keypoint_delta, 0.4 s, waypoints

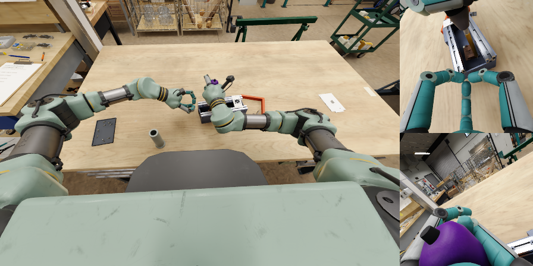R 36 395 498, -21 3 98, 42 90 6, 11, tips 0 2 136, -13 -8 57, 19 -13 85. L -29 511 444, 80 58 14, 22 -7 -97, 8, tips 0 12 133, 10 -6 133, -10 -6 132. Base. Camera 579, 0 87 49, 100 0 0

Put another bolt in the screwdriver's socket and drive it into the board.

R500500500504510500495490499t500502499i527520463m460513437 L500500500500500504502500496t500499500i500501500m500500500 B500500500
